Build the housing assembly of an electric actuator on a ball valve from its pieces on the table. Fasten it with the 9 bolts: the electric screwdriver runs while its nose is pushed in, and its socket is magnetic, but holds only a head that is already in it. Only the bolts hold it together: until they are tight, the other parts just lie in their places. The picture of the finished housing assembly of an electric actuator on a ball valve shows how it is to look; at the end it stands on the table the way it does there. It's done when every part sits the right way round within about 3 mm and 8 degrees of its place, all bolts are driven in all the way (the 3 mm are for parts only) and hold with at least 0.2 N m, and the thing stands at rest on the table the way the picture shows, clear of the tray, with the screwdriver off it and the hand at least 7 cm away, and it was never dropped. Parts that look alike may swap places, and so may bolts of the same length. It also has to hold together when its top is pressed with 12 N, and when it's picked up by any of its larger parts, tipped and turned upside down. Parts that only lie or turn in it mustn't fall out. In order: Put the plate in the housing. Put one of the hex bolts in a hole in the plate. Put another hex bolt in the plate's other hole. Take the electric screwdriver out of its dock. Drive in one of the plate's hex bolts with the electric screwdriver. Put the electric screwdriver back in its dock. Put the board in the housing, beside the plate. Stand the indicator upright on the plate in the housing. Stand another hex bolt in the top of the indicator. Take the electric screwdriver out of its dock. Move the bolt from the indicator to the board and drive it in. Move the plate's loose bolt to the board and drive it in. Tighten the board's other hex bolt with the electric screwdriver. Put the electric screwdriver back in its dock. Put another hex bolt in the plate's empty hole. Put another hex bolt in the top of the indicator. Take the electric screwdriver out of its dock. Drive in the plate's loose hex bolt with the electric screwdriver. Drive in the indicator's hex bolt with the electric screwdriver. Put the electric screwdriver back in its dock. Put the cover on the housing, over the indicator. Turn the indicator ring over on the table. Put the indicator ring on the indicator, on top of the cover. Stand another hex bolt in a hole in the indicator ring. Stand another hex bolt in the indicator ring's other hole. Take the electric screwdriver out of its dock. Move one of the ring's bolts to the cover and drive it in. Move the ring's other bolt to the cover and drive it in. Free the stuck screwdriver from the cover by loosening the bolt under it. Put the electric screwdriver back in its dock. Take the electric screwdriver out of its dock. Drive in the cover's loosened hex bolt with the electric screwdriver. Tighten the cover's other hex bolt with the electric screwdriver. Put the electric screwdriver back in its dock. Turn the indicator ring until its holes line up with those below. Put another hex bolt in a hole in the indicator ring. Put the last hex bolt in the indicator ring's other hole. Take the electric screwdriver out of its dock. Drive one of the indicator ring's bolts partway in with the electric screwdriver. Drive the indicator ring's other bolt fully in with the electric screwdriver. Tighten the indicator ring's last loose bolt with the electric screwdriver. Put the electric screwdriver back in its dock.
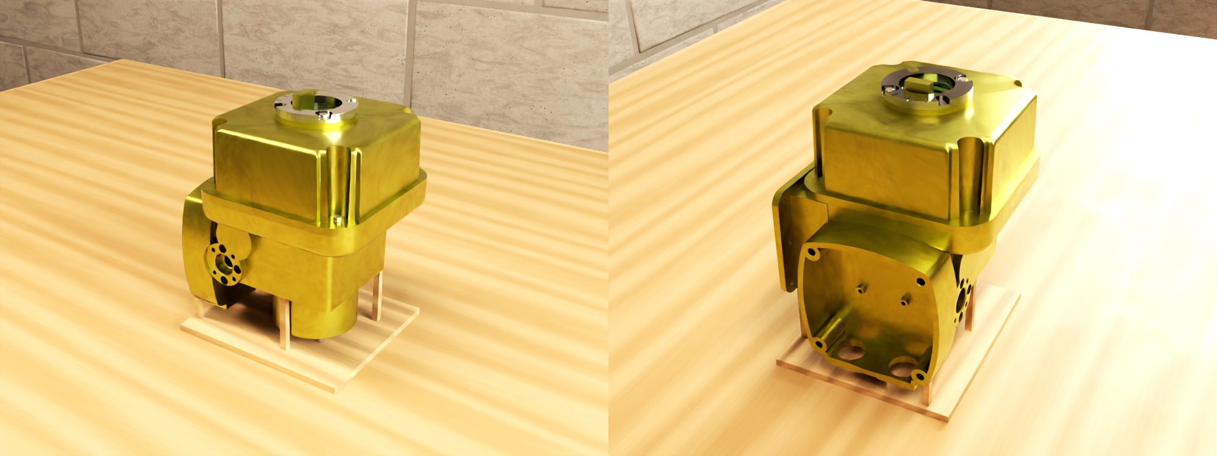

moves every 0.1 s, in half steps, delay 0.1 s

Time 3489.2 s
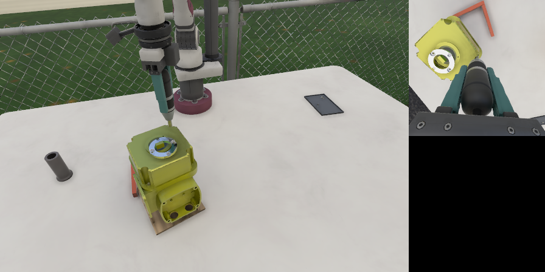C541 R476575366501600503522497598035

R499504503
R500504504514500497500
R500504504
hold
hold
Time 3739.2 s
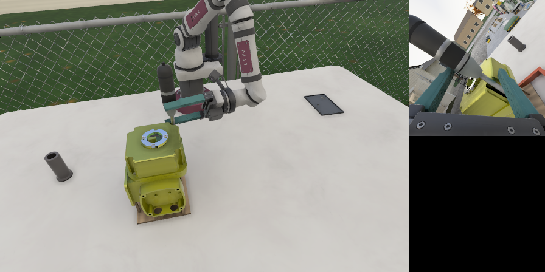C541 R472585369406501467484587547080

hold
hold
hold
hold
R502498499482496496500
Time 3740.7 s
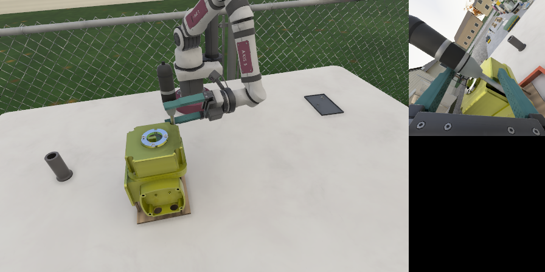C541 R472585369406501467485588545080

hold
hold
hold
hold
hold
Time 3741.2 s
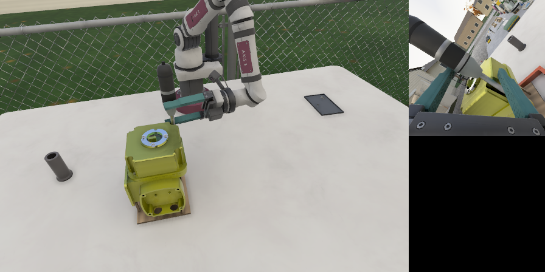C541 R472585369406501467485588545080

R503500496481496494500
R503500496478496494500
R503500496477496492500
R503500496477494492500
R503500496477494492500
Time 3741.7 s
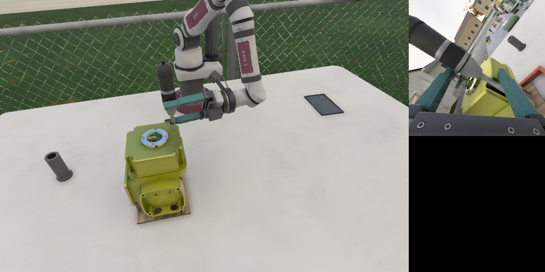C541 R472585369405500467485589544080

hold
hold
hold
hold
hold
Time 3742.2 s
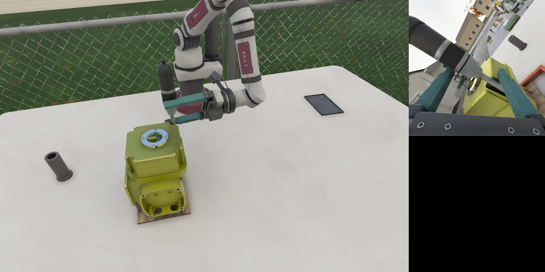C541 R472585370406499467485590542080

hold
hold
hold
hold
hold
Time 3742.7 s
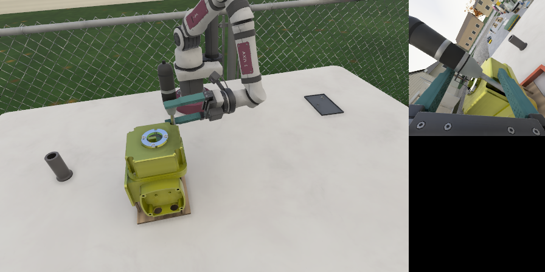C541 R472585370406499467485590541080

hold
R502502495482496492500
R502502495481496490500
R502502495480494488500
R501502497478494489500
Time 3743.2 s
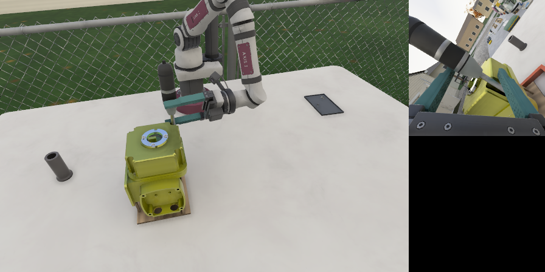C541 R472585370405499468485590541080

hold
hold
hold
hold
hold
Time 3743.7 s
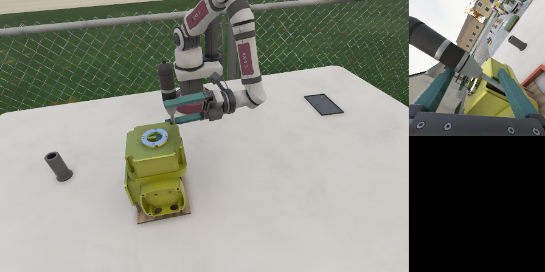C541 R472585370405499468485591540080

hold
hold
hold
hold
hold
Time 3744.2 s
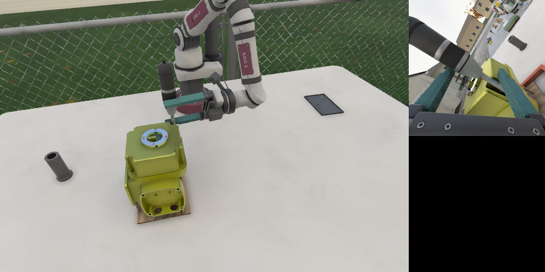C541 R472585370405499468485591540080

hold
hold
hold
R501502493480492488500
hold
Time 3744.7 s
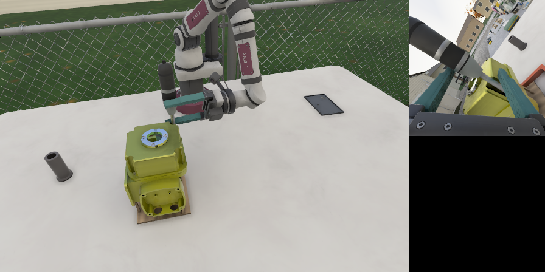C541 R472585370405498468485591539080

R501504493477494487500
hold
R501502493477492487500
hold
hold
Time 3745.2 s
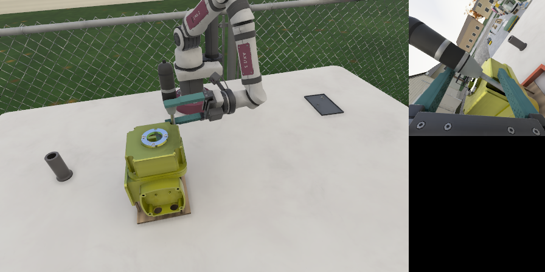C541 R472585370405498468485591539080

hold
hold
hold
hold
hold
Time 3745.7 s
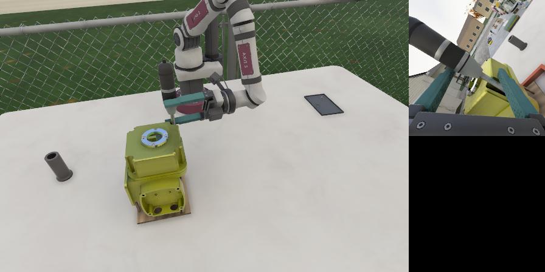C541 R472585370405498468485591539080

hold
hold
hold
hold
R501504493476492486500
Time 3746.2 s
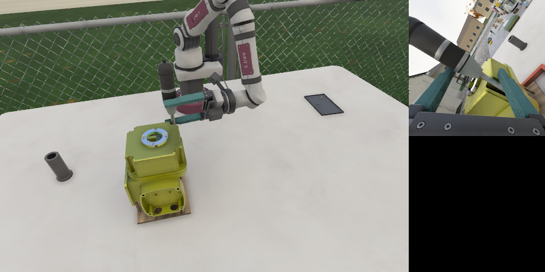C541 R472585370405498468485591538080

hold
R501504490474492485500
R501504490
R501504490474492485500
R501504490474490485500
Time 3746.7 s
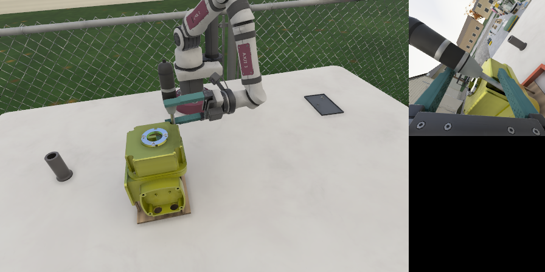C541 R472585371405498469486592537080

hold
hold
hold
hold
hold
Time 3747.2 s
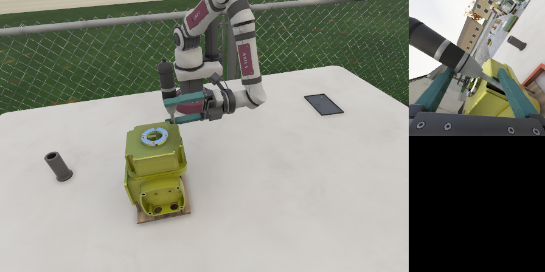C541 R472585371405498470486592536080

hold
hold
hold
hold
hold
